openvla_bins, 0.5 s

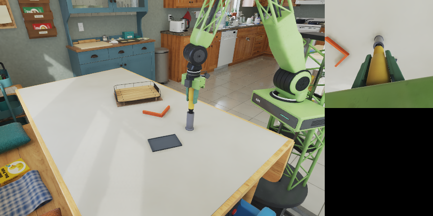R 148 -31 999, 1 88 48, 66 35 -67, 34. Base. Camera 600, -1 -89 -47

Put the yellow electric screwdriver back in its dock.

128 139 133 128 128 128 1 128 128 128
